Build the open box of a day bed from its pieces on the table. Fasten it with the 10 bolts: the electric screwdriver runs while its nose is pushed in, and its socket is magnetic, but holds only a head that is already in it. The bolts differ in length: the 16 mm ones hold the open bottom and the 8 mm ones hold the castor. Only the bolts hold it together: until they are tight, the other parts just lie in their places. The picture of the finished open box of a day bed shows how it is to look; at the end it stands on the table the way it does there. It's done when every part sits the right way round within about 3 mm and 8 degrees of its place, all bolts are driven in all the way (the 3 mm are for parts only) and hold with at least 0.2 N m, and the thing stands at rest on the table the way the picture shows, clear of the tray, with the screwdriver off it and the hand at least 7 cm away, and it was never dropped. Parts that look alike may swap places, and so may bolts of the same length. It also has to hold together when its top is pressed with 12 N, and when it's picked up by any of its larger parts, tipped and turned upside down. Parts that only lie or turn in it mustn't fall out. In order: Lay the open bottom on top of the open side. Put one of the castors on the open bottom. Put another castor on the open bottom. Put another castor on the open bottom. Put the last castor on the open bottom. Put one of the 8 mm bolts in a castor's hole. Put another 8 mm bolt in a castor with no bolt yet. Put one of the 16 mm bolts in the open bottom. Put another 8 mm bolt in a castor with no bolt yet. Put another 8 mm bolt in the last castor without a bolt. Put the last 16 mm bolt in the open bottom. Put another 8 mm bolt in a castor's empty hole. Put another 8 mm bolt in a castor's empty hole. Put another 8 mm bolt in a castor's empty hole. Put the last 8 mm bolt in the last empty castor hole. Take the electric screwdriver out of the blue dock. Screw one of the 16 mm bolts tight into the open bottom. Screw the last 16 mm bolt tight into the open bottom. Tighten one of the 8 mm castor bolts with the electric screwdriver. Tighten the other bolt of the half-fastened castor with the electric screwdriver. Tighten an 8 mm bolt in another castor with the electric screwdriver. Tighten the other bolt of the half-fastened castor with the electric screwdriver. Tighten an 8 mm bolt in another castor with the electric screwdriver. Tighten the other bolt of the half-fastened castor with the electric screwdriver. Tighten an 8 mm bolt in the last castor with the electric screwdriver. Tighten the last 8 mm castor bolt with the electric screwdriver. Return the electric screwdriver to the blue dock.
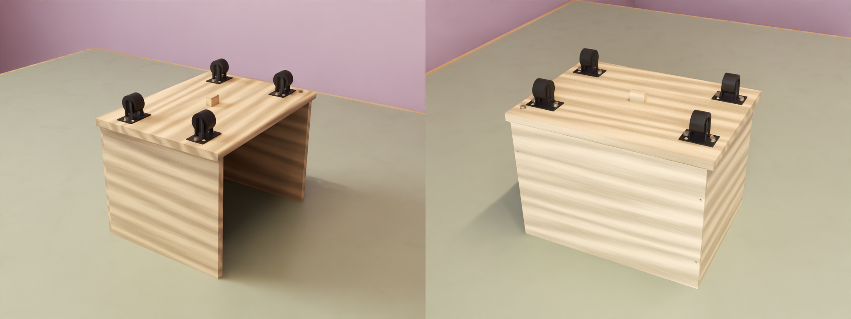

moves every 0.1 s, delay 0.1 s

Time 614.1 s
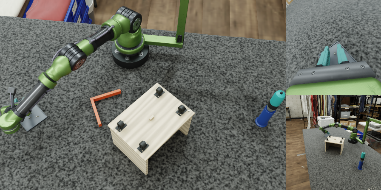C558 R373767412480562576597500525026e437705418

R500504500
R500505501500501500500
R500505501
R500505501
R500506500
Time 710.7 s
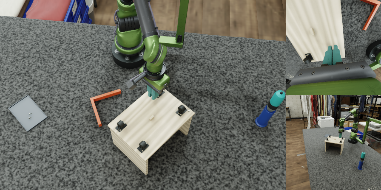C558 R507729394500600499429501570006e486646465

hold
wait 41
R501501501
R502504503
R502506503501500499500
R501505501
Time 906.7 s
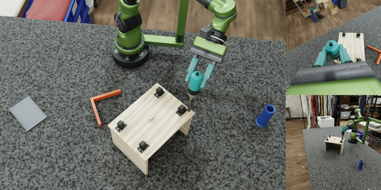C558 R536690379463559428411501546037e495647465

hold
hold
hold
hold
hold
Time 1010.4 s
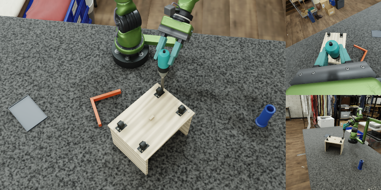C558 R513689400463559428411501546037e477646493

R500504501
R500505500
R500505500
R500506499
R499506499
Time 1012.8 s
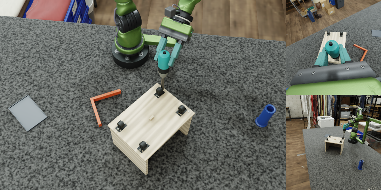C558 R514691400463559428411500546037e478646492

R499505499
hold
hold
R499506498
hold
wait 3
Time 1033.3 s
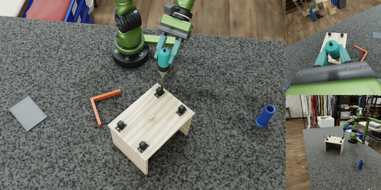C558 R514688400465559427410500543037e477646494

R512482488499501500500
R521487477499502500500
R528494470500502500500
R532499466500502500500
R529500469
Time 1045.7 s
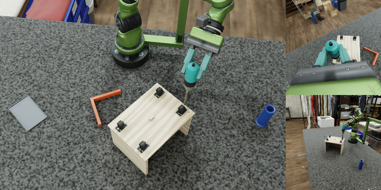C558 R533683382462556427411500547037e492646469

R510514509495500506500
R506511505497500504500
R503506501
R501503500
hold
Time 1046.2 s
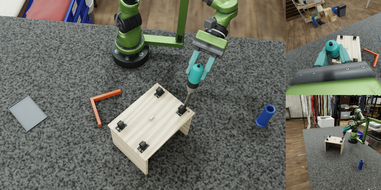C558 R537689385458550424412496547037e495647467

hold
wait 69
R499500500
hold
R499501500
R500503500
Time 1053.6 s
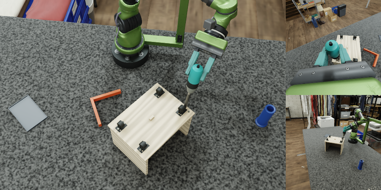C558 R537689385458550424412496547037e495647467

R500503500
R500502500
R500501500499500500500
hold
R500501499
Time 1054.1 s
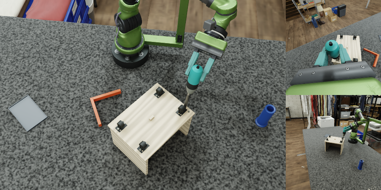C558 R536690385458549424412496547037e495647467

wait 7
R500501500
R501501502498500501500
R502500503497500501500
R501499502
R500498501
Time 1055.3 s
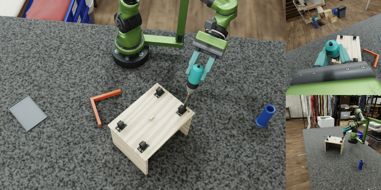C558 R537690386457547423412496547037e495647466

hold
R498498499501500499500
R495498496503500497500
R492499493504500496500
R492499492505500495500
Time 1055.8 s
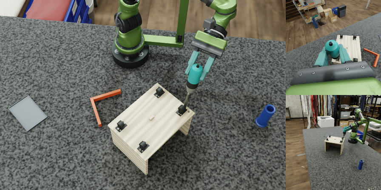C558 R536690385458550424412497547037e494646467

R492499492505500495500
R493499493504500496500
R495500495502500497500
R497502497
R499503499
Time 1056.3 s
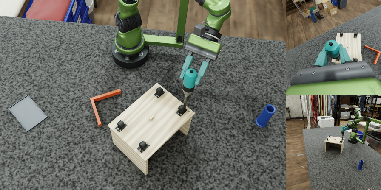C558 R532690382463559428412501547037e492646468

R499505500
R500506500
R500506499
hold
R500504500500500500500
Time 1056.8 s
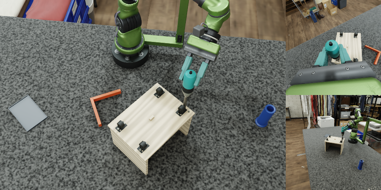C558 R532691381463559428412501547037e492646468

hold
hold
hold
hold
hold
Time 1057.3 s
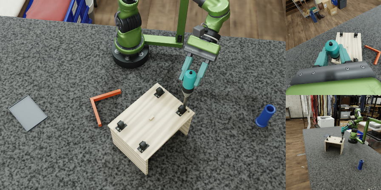C558 R532691382463559428411501546037e492646468

hold
hold
hold
hold
hold
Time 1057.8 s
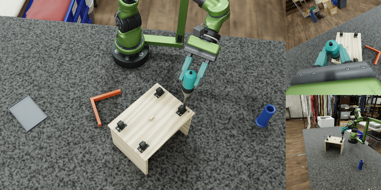C558 R532691382463559428411501546037e492646468

hold
hold
hold
hold
hold
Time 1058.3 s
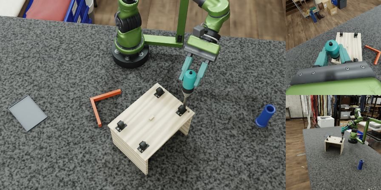C558 R532691382463559428411501546037e492646468

hold
R500504500
hold
R500504500
R500504500
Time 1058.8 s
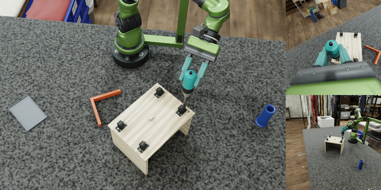C558 R532691382463559428411501546037e492646468

hold
R500504499
R500505499
hold
R499505500
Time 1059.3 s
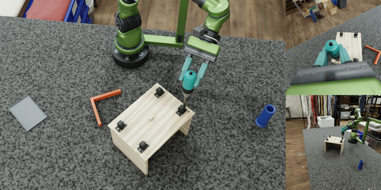C558 R532692381463559428411500546037e492646468

hold
R500504500
R500505500
hold
hold
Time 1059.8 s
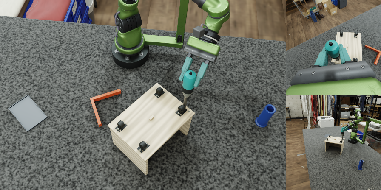C558 R532692382463559428411500546037e492646468

hold
hold
hold
hold
hold
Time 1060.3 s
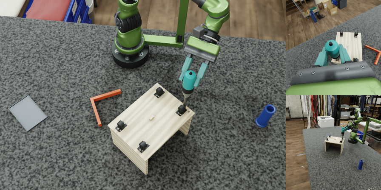C558 R532692382463559428411501546037e492646468

hold
hold
hold
hold
hold
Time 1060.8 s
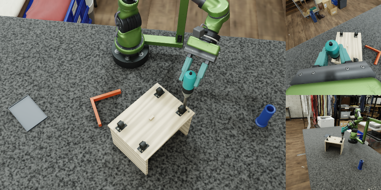C558 R532692382463559428411501546037e492646468

hold
hold
hold
hold
R500502499
R500500499
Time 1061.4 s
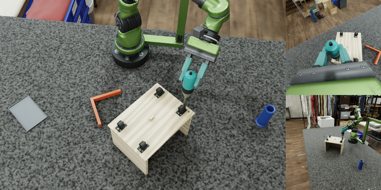C558 R532692382463559428411501546037e492646468

R500500500500499500500
R500500500500498500500
R500499500500498500500
R500497500500498500500
R500495500
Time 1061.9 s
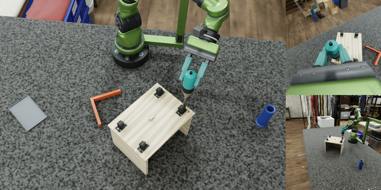C558 R532691381464559428410500545037e491646469

R500493500
R500494500
hold
hold
hold
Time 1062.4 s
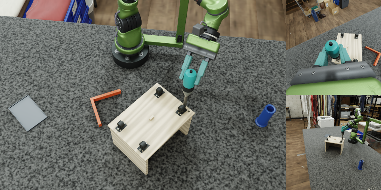C558 R532689381465559427410500544037e491646470

hold
hold
hold
hold
hold
hold
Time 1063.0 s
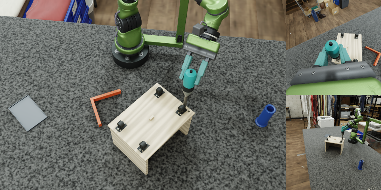C558 R532689381465559427410500544037e491646470

hold
hold
hold
hold
hold
hold
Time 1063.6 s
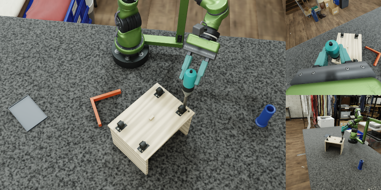C558 R532689381465559427410500544037e491646470

hold
hold
hold
hold
hold
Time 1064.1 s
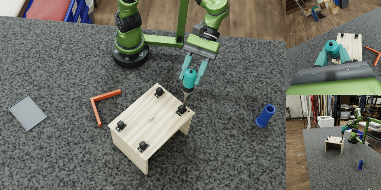C558 R532689381465559427410500544037e491646470

hold
hold
hold
hold
hold
hold
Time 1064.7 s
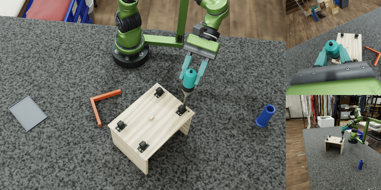C558 R532689381465559427410500544037e491646470

hold
hold
hold
hold
hold
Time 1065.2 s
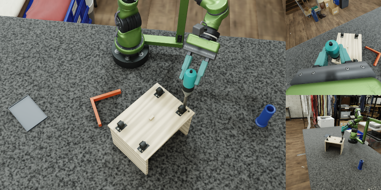C558 R532689381465559427410500544037e491646470

hold
hold
hold
hold
hold
hold
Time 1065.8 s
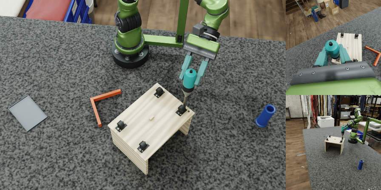C558 R532689381465559427410500544037e491646470

hold
hold
hold
hold
hold
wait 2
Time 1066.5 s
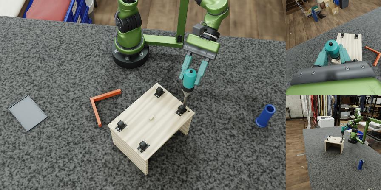C558 R532689381465559427410500544037e491646470

hold
hold
hold
hold
hold
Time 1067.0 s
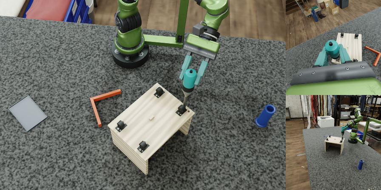C558 R532689381465559427410500544037e491646470

hold
hold
hold
hold
hold
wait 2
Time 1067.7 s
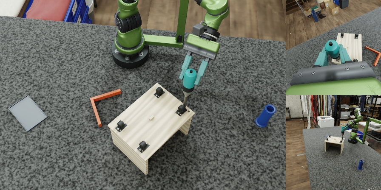C558 R532689381465559427410500544037e491646470

hold
hold
hold
hold
hold
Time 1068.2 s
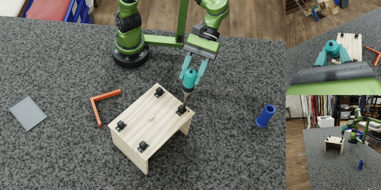C558 R532689381465559427410500544037e491646470

hold
hold
hold
hold
hold
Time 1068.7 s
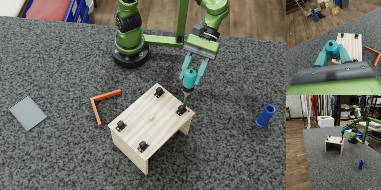C558 R532689381465559427410500544037e491646470

hold
hold
hold
hold
hold
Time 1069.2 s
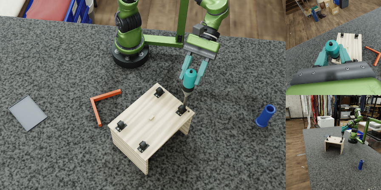C558 R532689381465559427410500544037e491646470

hold
hold
hold
hold
hold
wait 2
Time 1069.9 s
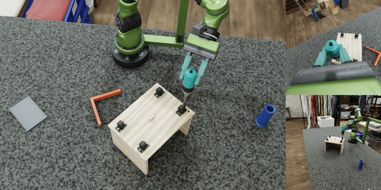C558 R532689381465559427410500544037e491646470

hold
hold
hold
hold
hold
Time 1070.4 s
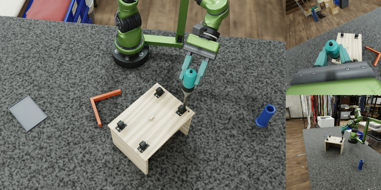C558 R532689381465559427410500544037e491646470

hold
hold
hold
hold
hold
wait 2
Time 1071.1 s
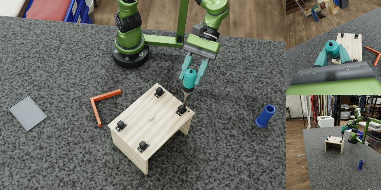C558 R532689381465559427410500544037e491646470

hold
hold
hold
hold
hold
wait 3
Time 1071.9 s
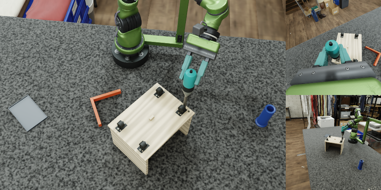C558 R532689381465559427410500544037e491646470

hold
hold
hold
hold
hold
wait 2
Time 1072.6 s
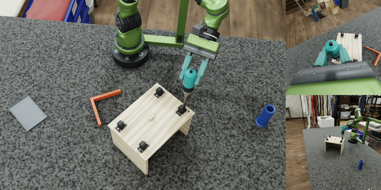C558 R532689381465559427410500544037e491646470

hold
hold
hold
hold
hold
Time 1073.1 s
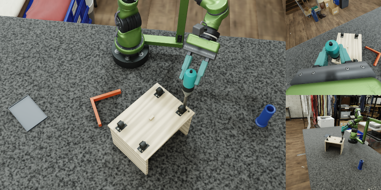C558 R532689381465559427410500544037e491646470

hold
hold
hold
hold
hold
hold
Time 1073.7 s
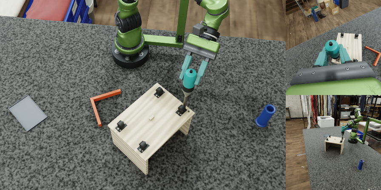C558 R532689381465559427410500544037e491646470

hold
hold
hold
hold
hold
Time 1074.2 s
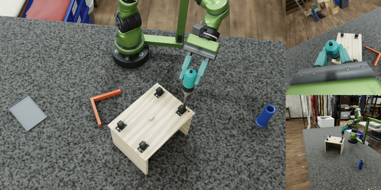C558 R532689381465559427410500544037e491646470

hold
hold
hold
hold
hold
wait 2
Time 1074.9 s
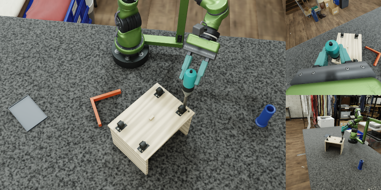C558 R532689381465559427410500544037e491646470

hold
hold
hold
hold
hold
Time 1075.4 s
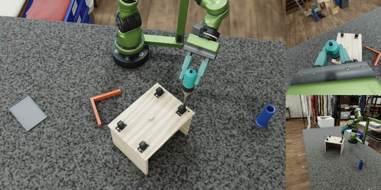C558 R532689381465559427410500544037e491646470

hold
hold
hold
hold
hold
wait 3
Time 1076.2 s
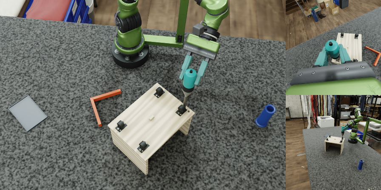C558 R532689381465559427410500544037e491646470

hold
hold
hold
hold
hold
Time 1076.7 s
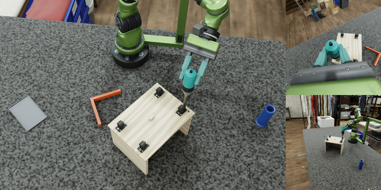C558 R532689381465559427410500544037e491646470

hold
hold
hold
hold
hold
hold
